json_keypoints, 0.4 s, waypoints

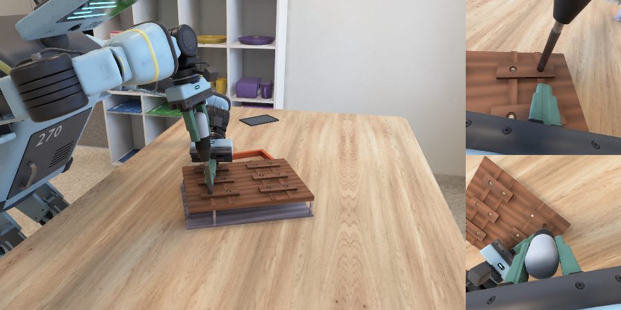R 539 -62 982, 23 -2 -97, -24 -97 -4, 36. L 540 -14 835, 16 -82 -55, -98 -18 -3, 0. Base. Camera 837 -894 1286, -24 90 -38, 97 25 -1
{"right": {"points": [511.3, -59.6, 1098.6, 546.0, -34.8, 983.0, 532.3, -89.2, 980.8]}, "left": {"points": [520.7, 83.5, 901.2, 530.4, -16.2, 834.4, 550.0, -12.6, 834.9]}, "base": [0.0, 0.0, 0.000]}

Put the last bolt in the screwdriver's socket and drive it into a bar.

{"right": {"points": [516.3, -59.3, 1097.3, 543.6, -51.8, 980.2, 538.7, -71.2, 979.6]}, "left": {"points": [520.7, 80.8, 880.8, 528.3, -15.4, 808.6, 547.9, -11.8, 808.7]}, "base": [-0.2, 0.1, 0.000]}
